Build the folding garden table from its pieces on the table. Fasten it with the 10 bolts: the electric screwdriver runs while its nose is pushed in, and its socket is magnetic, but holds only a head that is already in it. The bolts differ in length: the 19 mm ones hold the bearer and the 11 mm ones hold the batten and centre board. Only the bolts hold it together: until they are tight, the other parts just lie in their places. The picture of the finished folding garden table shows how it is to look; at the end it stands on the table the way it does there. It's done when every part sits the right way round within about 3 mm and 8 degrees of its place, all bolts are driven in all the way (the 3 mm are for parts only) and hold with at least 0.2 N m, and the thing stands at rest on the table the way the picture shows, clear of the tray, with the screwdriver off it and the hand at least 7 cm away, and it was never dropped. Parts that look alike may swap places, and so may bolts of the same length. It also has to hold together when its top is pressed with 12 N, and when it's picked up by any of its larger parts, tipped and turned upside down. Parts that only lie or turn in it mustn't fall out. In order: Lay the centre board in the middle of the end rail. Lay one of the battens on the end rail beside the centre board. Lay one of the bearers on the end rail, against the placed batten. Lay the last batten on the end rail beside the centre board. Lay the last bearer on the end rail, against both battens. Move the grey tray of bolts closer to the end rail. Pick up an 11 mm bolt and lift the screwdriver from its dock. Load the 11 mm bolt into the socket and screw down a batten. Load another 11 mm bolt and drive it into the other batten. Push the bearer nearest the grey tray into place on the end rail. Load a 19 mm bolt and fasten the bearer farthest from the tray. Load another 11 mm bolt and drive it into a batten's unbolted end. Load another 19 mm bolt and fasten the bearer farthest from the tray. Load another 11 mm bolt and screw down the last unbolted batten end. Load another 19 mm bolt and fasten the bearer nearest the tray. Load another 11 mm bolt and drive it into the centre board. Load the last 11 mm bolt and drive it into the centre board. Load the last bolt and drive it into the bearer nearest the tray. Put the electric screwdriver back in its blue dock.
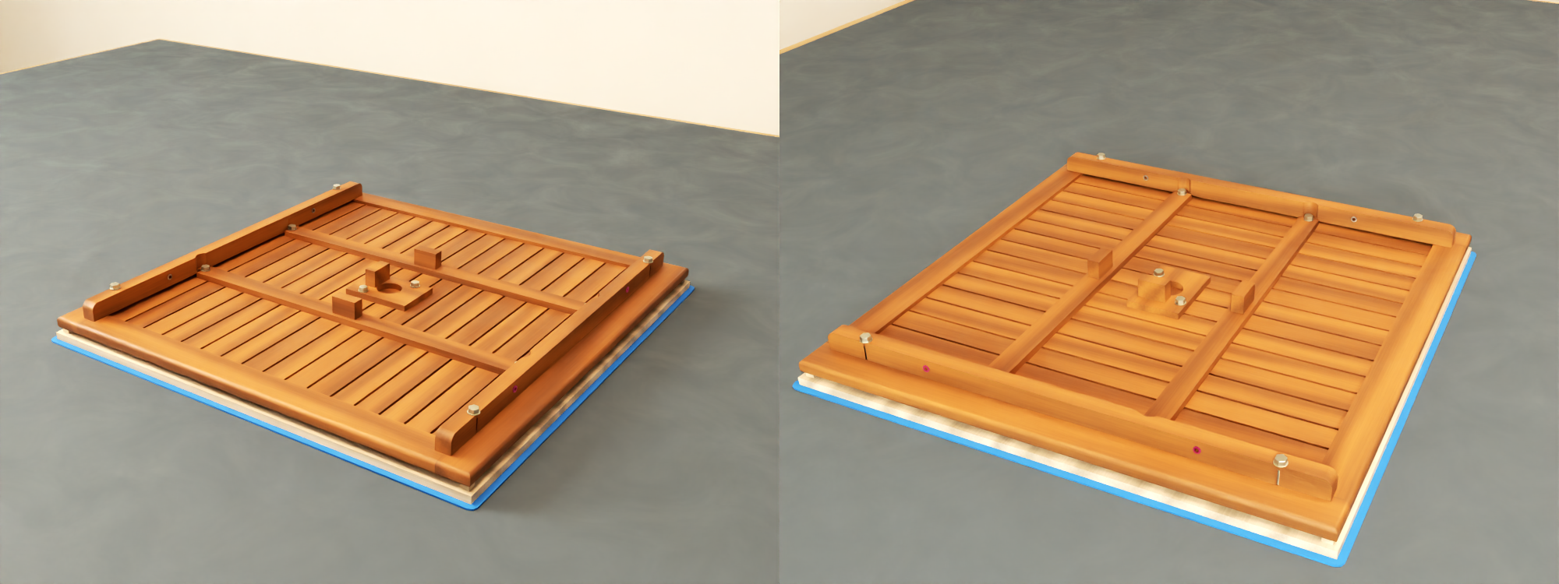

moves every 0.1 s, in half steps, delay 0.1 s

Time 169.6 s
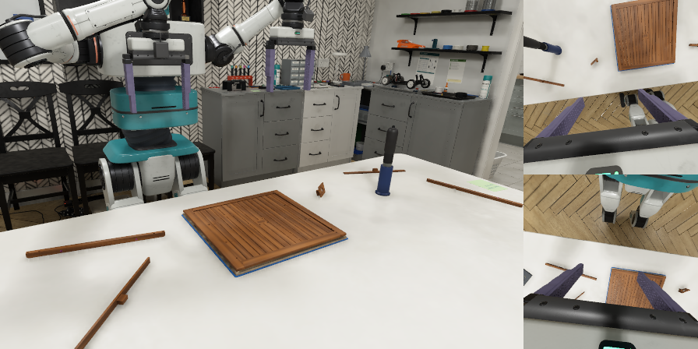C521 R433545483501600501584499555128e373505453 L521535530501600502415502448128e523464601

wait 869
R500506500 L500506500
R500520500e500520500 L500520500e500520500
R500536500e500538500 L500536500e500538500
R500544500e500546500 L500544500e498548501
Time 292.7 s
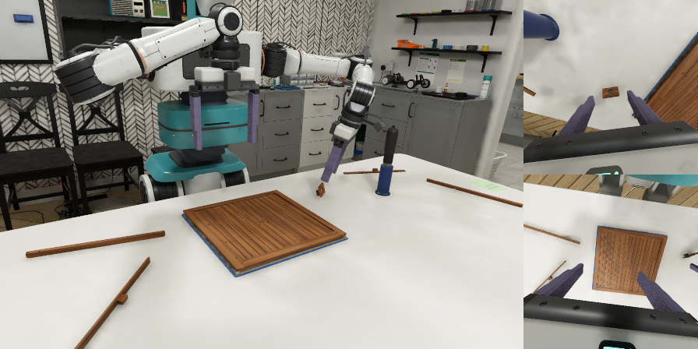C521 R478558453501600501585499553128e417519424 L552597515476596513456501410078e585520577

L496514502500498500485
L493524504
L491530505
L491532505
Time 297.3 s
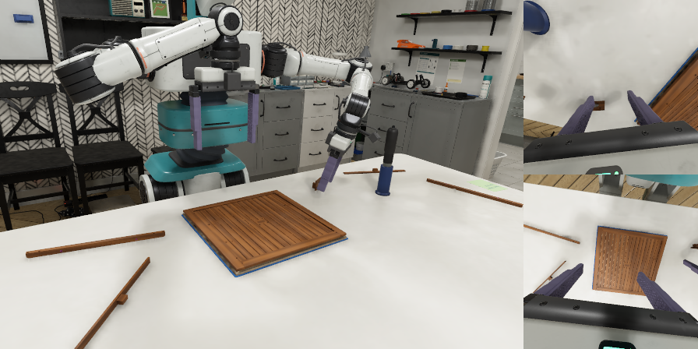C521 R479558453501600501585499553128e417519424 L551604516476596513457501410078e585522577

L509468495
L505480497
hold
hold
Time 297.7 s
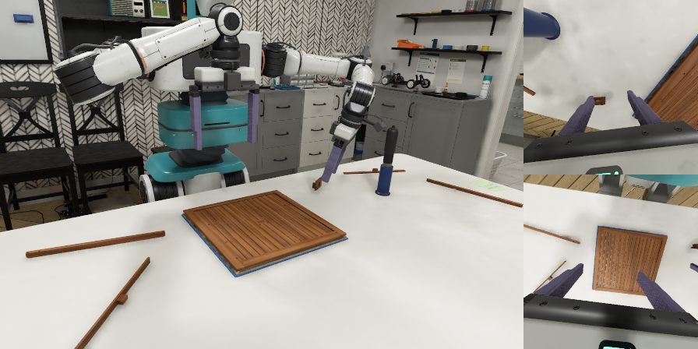C521 R478558453501600501585499553128e417519424 L553597516476596513457501410078e585520578

hold
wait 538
L501500502
L499498512500502500500
L498494523500506500500
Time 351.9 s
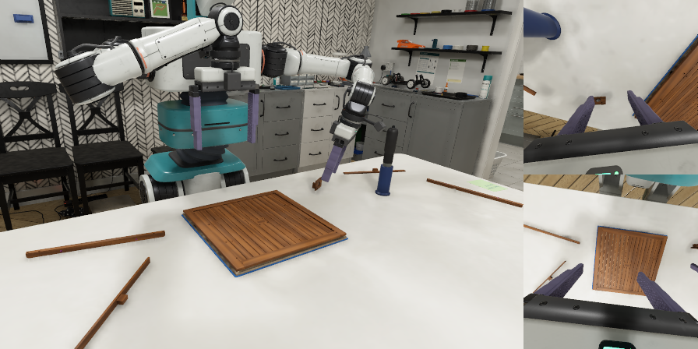C521 R478558453501600501585499553128e417519424 L553597516476596513457501410078e585520578

L498494535500510500500
L499498541500510500500
L498504539501510502500
L499506532501508502500
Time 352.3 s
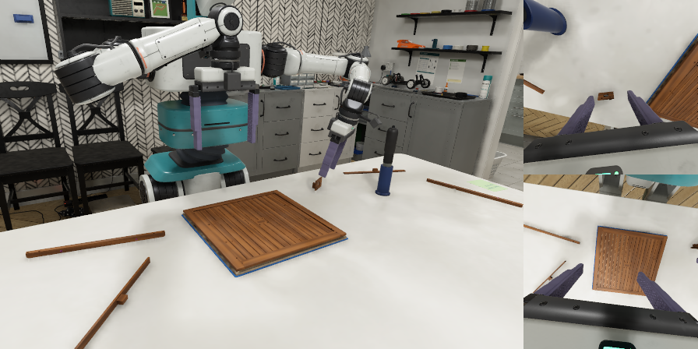C521 R478558453501600501585499553128e417519424 L553596523477596514451501413078e583519584

L500504518
L501502506500502500500
hold
hold
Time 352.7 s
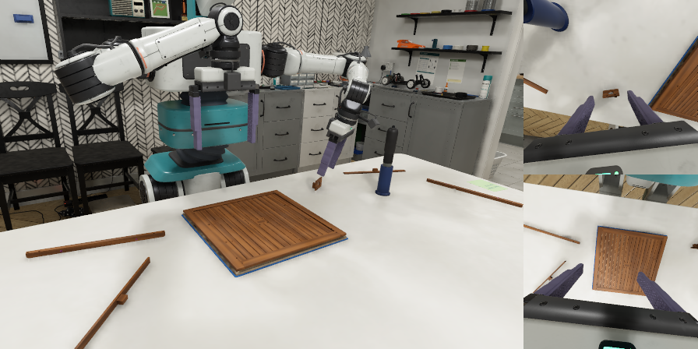C521 R478558453501600501585499553128e417519424 L553597527477596515448501415078e582518588

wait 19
L498500501500500500489
L496506502
L496514502500500500485
L495522503
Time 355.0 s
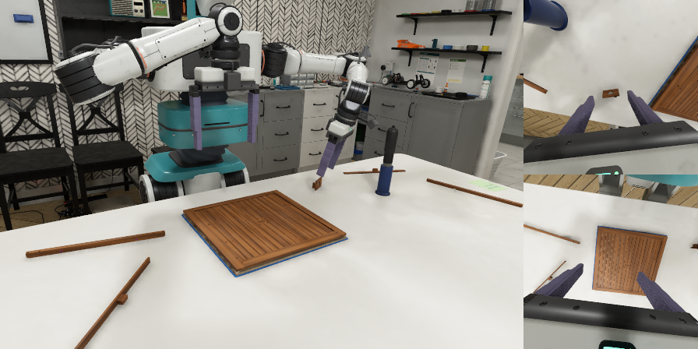C521 R478558453501600501585499553128e417519424 L552598528477596515448501415078e582519588

L493528504
L491530505
L494530505
L496526505
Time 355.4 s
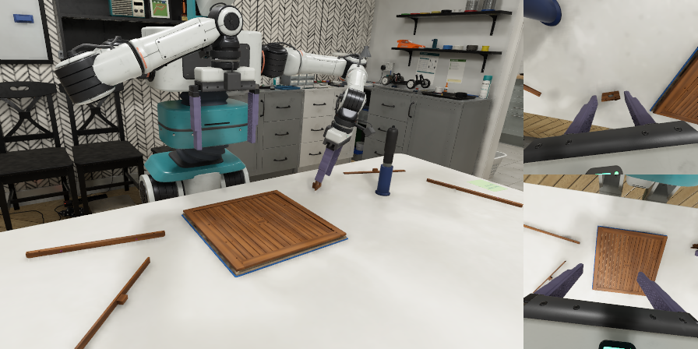C521 R478558453501600501585499553128e417519424 L551604529476596515448501415063e582520588

L496518502
L496510502
L498506501
hold
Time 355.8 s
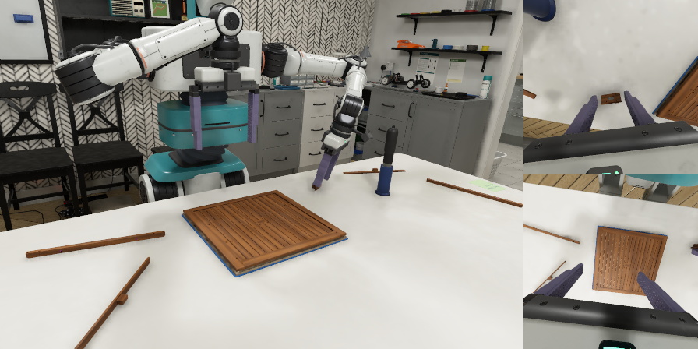C521 R478558453501600501585499553128e417519424 L550608529477596515448501415063e582521587

L500502500
L500500500500500500460
L500500500502500499460
L500500500500500500460
hold
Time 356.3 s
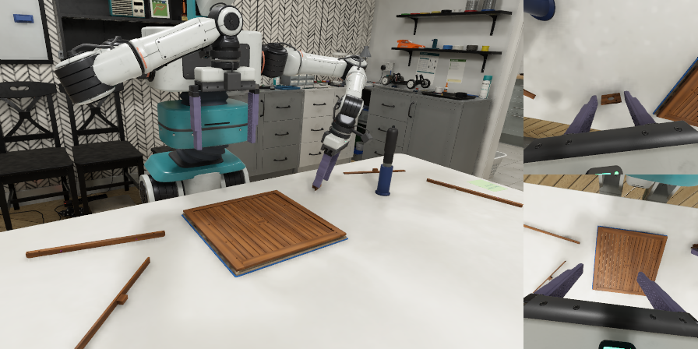C521 R478558453501600501585499553128e417519424 L550608529477596516448501415063e582521587

L500500500500500500460
L500500500500500500490
L500500500500500500490
L500500500500500500490
hold
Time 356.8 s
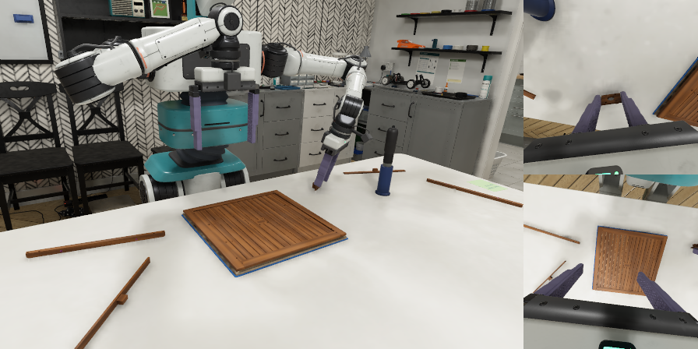C521 R478558453501600501585499553128e417519424 L550608529477596516448501415047e582521587

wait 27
R500500500500500500460
R504502500501504497460 L500494500
R512502501503510492460e487494497 L500488500
R520506503503518483500e473484496 L499478498e501490502
R530508505503526476460e464488496 L495466496501498502500
R539510507509534469460 L486458480502492508500e504492491
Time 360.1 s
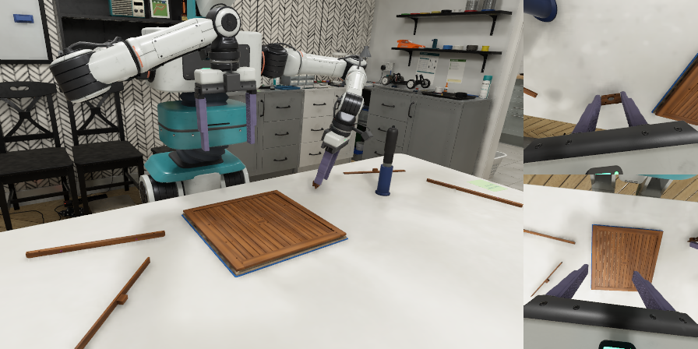C521 R481559453508600501589492546094e414517424 L550606529477596515448501415047e582520587

R545516509512540462460e457530500 L474458462502486517500
R544514507513540464460 L460462444505480527500
R540506504512534467470 L447464426504474534500
R530506502510524475500 L436470418507472539500
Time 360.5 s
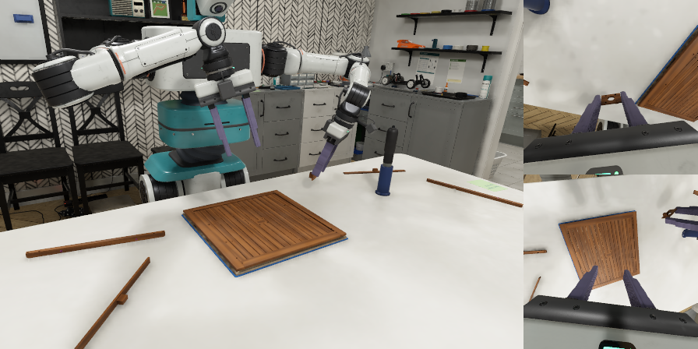C521 R490562456533594503592467518050e406522424 L544596521464592514457497410047e584519582

R520504503508516485500 L433468413508470543500
R510502502504510491500 L434468410510470542500
L435468408511470544500
L437466411513472543500
